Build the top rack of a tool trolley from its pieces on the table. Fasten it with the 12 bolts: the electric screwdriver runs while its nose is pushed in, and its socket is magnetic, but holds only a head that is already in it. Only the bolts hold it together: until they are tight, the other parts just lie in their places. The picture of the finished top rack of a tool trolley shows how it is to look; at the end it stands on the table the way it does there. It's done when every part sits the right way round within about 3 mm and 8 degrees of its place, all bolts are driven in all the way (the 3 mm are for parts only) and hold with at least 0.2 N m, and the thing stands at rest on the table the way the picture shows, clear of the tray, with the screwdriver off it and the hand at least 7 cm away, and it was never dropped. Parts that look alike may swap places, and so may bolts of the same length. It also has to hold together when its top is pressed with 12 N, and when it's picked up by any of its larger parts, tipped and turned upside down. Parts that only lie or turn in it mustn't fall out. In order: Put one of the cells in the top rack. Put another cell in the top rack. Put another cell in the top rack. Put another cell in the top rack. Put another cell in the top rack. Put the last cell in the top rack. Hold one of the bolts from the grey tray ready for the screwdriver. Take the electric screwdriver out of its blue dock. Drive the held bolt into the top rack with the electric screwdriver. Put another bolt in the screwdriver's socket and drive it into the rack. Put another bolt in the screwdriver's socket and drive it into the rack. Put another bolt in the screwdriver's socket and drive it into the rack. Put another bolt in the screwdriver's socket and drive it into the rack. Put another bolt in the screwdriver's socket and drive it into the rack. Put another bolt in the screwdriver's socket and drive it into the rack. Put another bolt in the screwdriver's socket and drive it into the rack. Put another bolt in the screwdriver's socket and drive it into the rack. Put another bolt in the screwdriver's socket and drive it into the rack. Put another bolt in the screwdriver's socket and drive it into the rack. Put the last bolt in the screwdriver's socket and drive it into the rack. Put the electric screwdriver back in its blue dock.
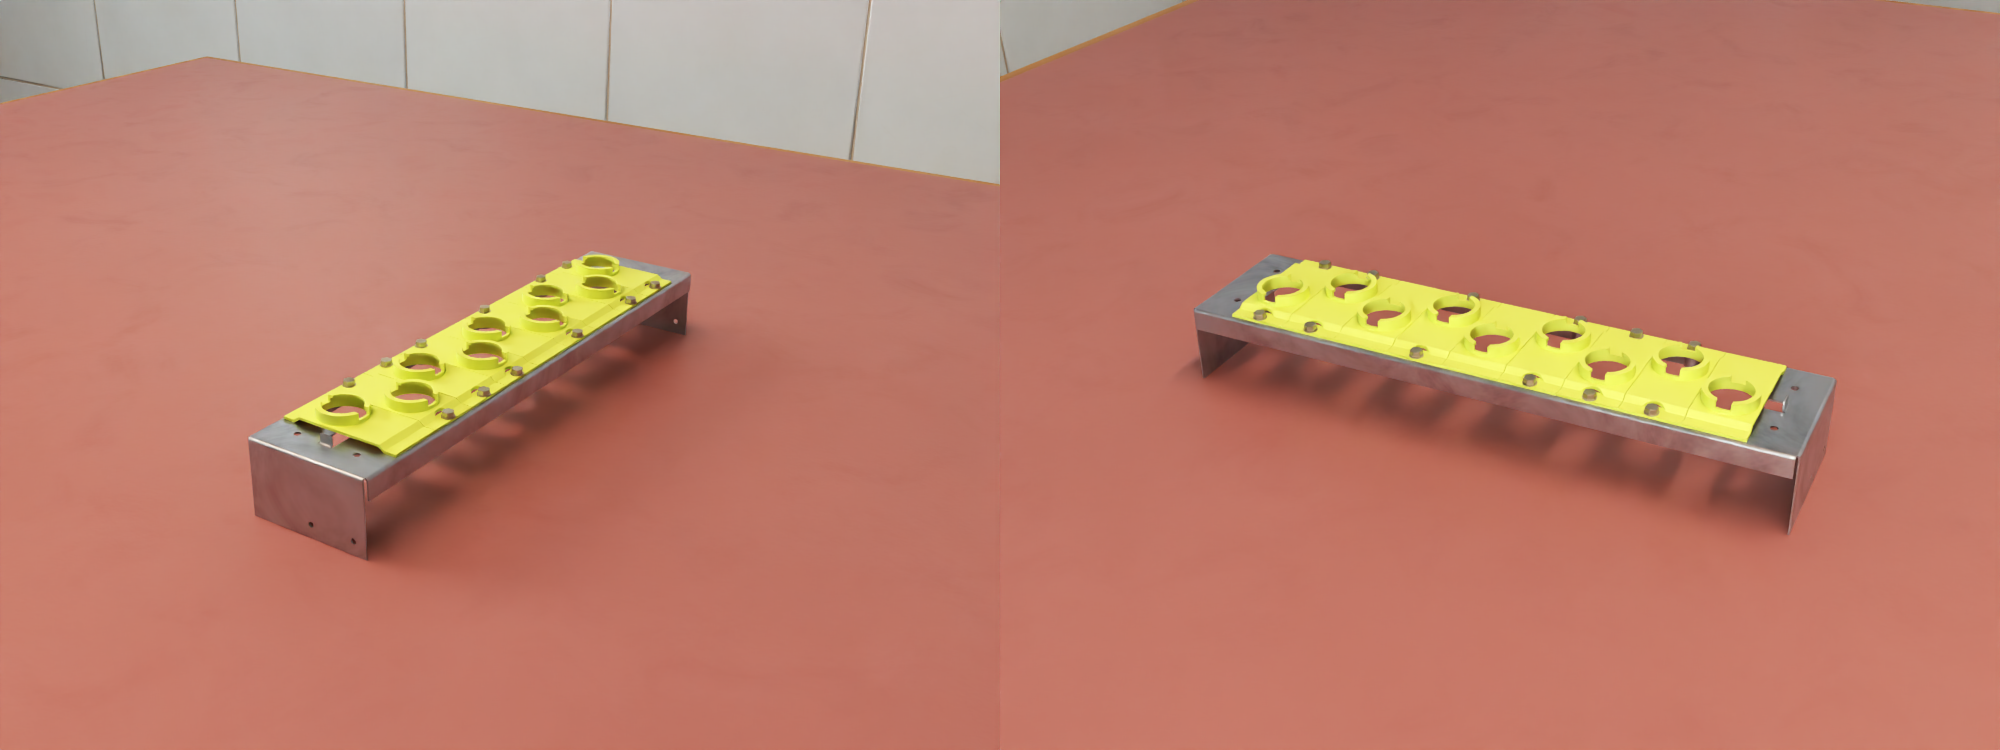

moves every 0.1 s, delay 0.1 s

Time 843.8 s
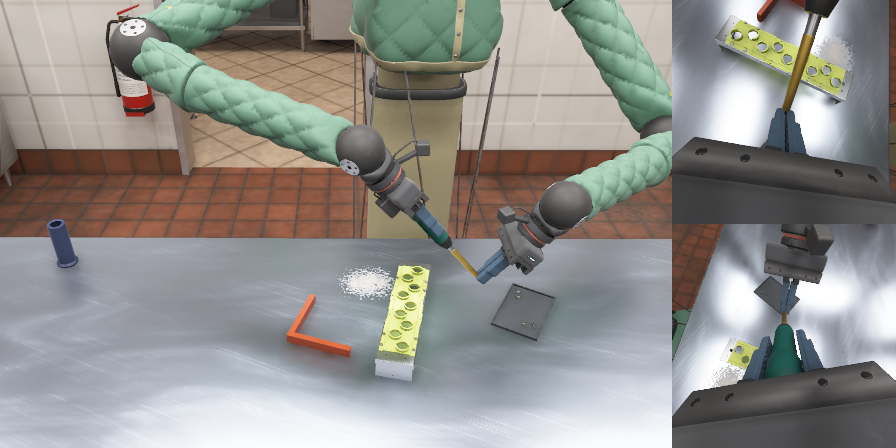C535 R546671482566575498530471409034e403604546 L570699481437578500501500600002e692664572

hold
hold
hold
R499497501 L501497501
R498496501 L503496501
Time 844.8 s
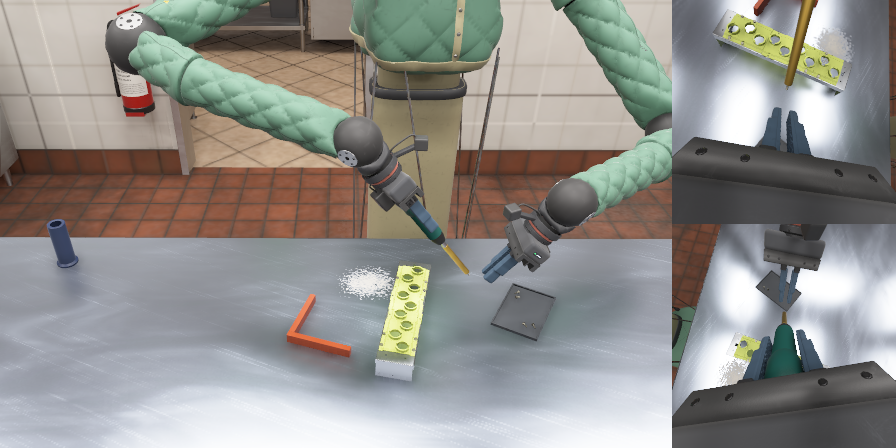C535 R541669484559581498528477407034e401598546 L575700484440580500508506599010e697662574

R489496513505508516500 L514510512484523493500
R488498514506509518500 L513510512482528492500
R489499514505510519500 L512509511482530491500
R490501514504511519500 L511508510482532491500
R492504515503510518500 L511507510483532491500
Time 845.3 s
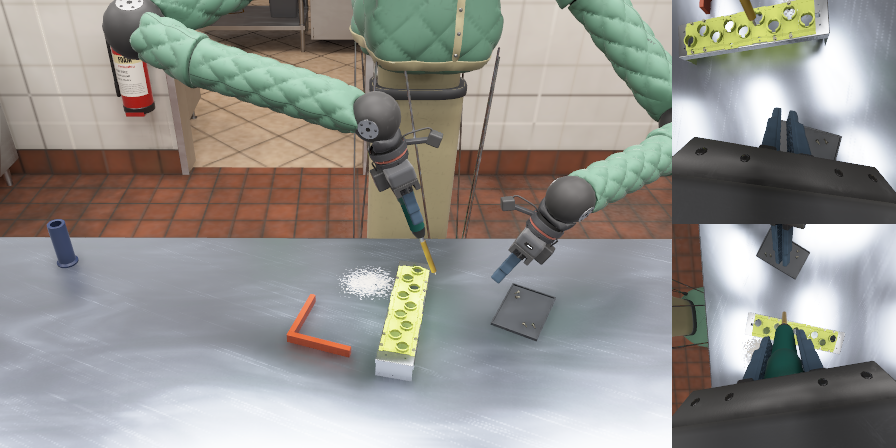C535 R536668490534594498518491402034e403591541 L581705489451587501550528582010e702657573

R492507514503510518500e520492479 L511507511484533491500
R493510514503510518500 L511507510485534491500e505485486
R494511511502509515500 L511508509486534491500
R495511510500507512500 L511506508487534491500
R496510507500505507500 L510507509489534491500
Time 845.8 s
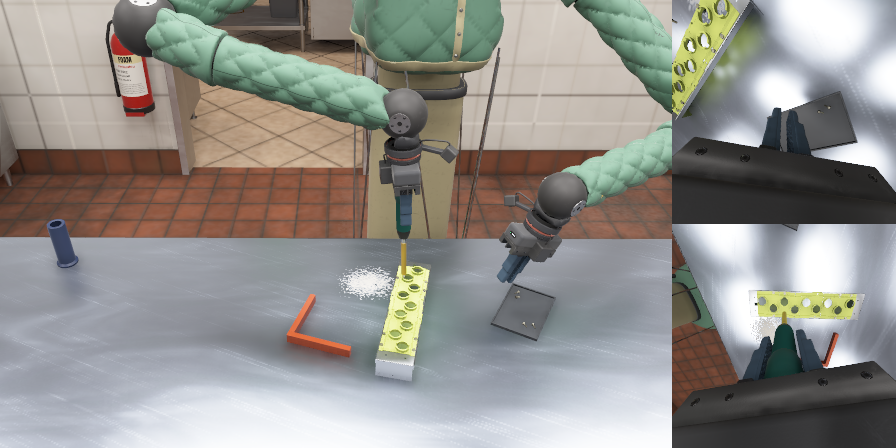C535 R532675496504600499501498400034e413587532 L587710494467595501592532524010e707648568

R498505505 L510507509490535491500
R498502502500501501500 L510507509491536491500
R499500501500500501500 L509508510492536490500
R499498501 L509507508493535491500e498488483
L509508508494535491504
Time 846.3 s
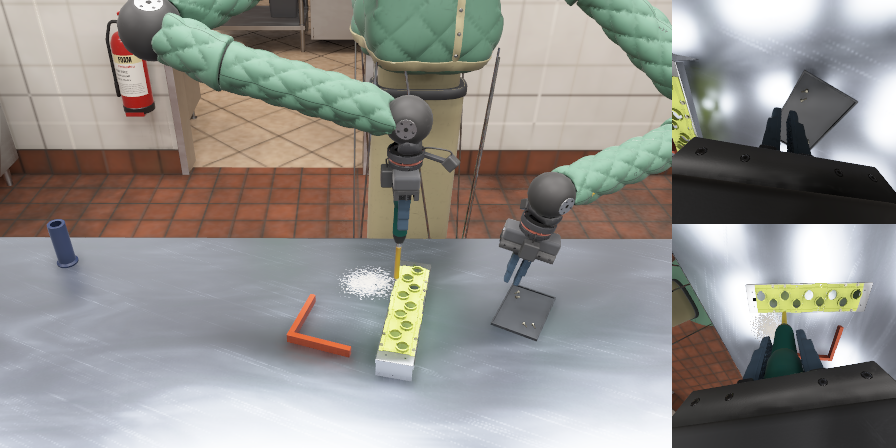C535 R531677497500600499499499400034e414588531 L592715498484599501590515460010e708642563

L509509507495535491500
L508510508497535491500
L507510507498530492497
L506508505499524494500
L504507504500516496500
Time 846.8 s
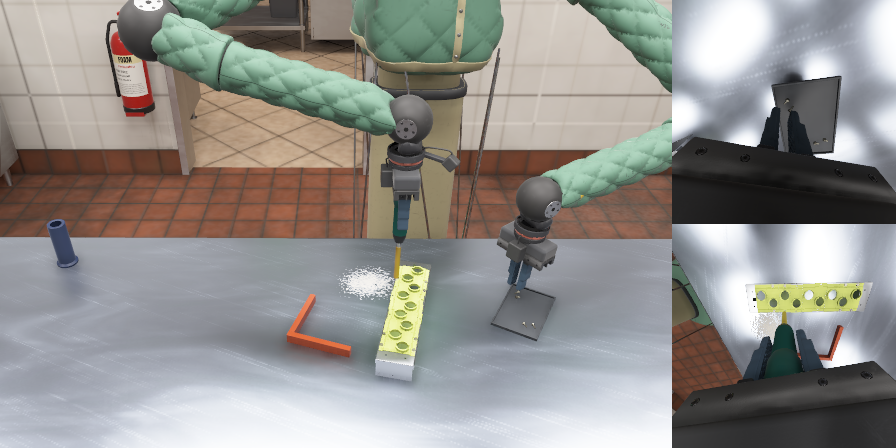C535 R531677497500600499499499400034e414588531 L596721501498600500556501417011e708638557

L503504503500509498500
L501502502500504499500
hold
L500499501
R500498501
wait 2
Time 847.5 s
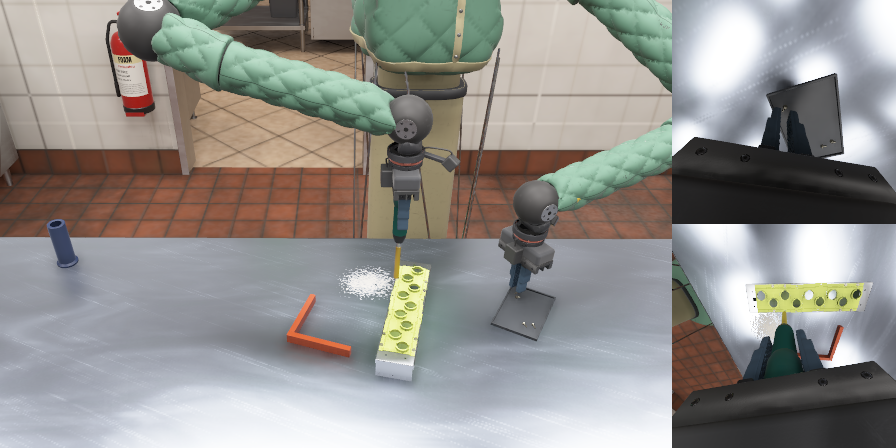C535 R531677497500600499499499400034e414588531 L597722502500600500548500412011e707638557

hold
hold
hold
hold
hold
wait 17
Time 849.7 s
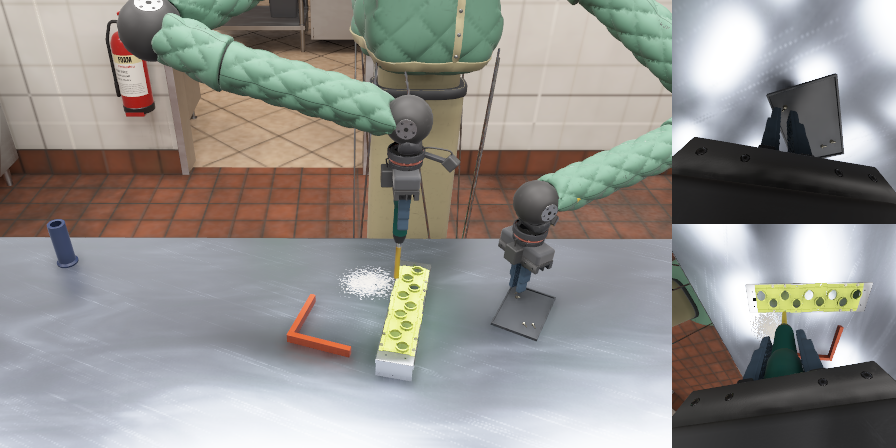C535 R531677497500600499499499400034e414588531 L597722502500600500548500412011e707638557

hold
hold
hold
hold
hold
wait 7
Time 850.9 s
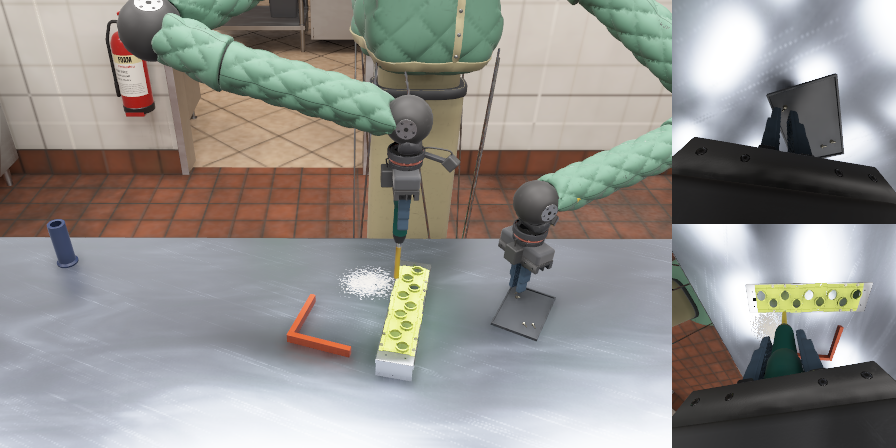C535 R531677497500600499499499400034e414588531 L597722502500600500548500412011e707638557

hold
hold
hold
hold
hold
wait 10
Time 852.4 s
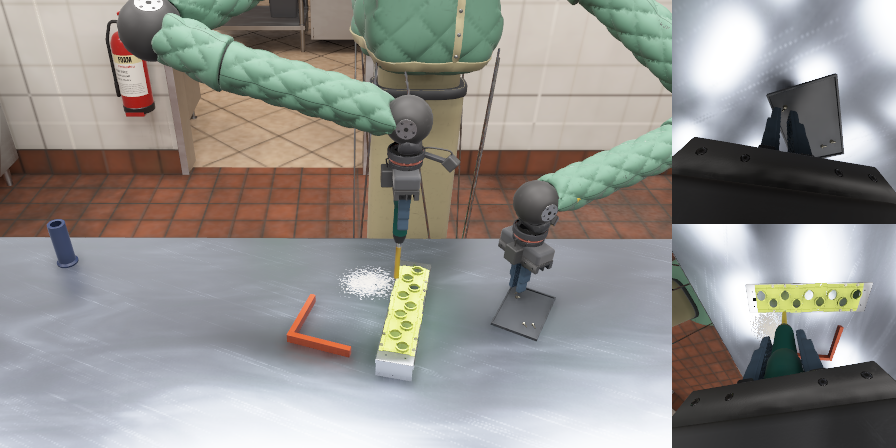C535 R531677497500600499499499400034e414588531 L597722502500600500548500412011e707638557

hold
hold
hold
hold
hold
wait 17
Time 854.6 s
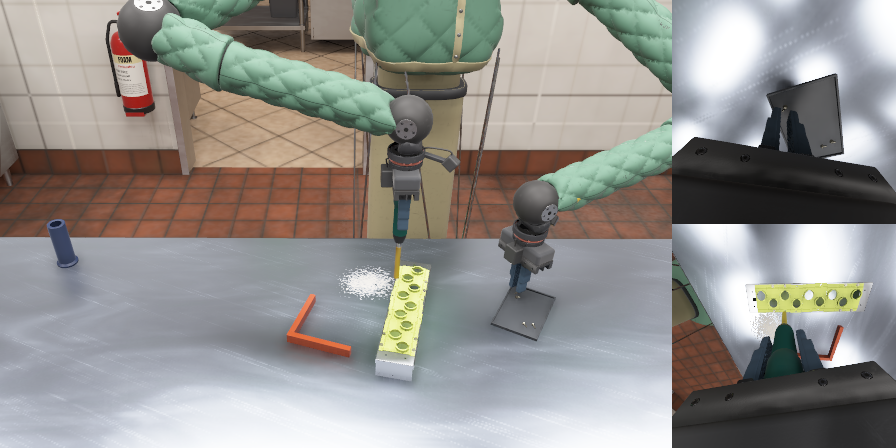C535 R531677497500600499499499400034e414588531 L597722502500600500548500412011e707638557

hold
hold
hold
hold
hold
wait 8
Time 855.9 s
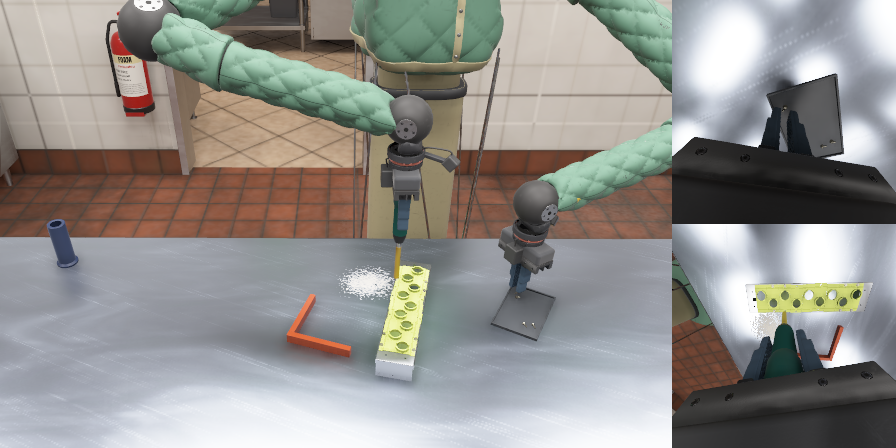C535 R531677497500600499499499400034e414588531 L597722502500600500548500412011e707638557

hold
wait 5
R500500501 L502500502
R500503500 L503501503
R499505500 L506504505
R499505500 L506506505
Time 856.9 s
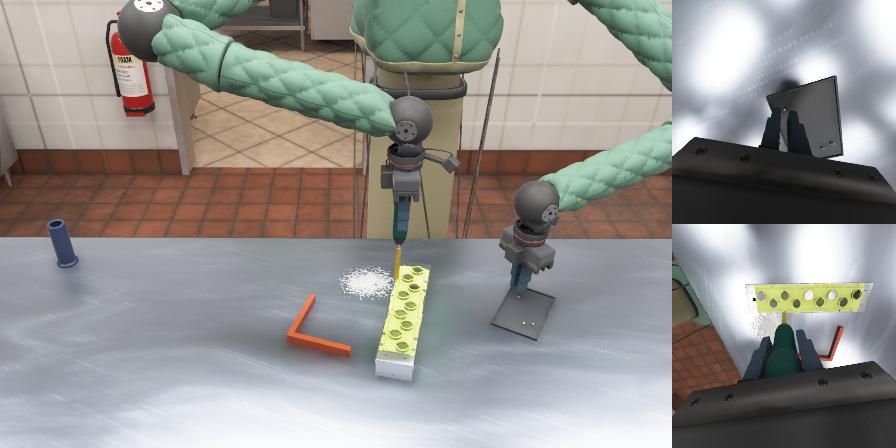C535 R531678497500600499499499400034e414589531 L598723502500600500548500413011e708638557

R499504500 L505506504e500499500
R500503500 L502504502
R500501500 L501503501
R500500500 L499502501500500500496
R501499501 L499500501
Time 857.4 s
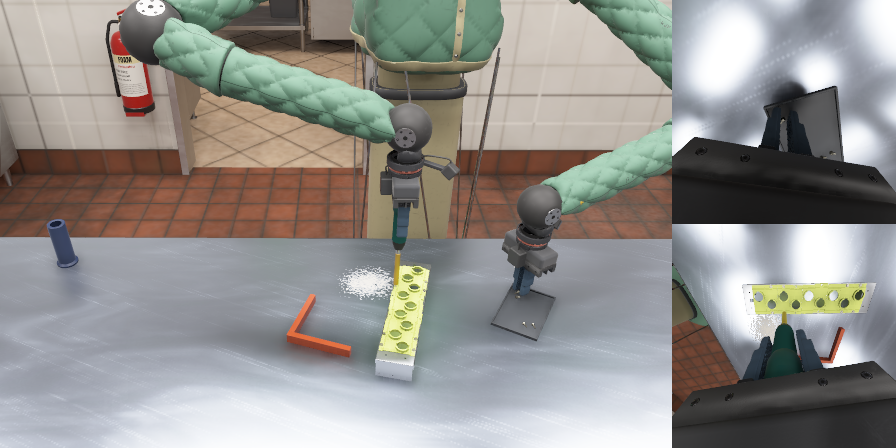C535 R531680496500600499499499400034e415590531 L600726503500600500548500412011e709637558

R502499502
R501499504
hold
R498499503
R497499501
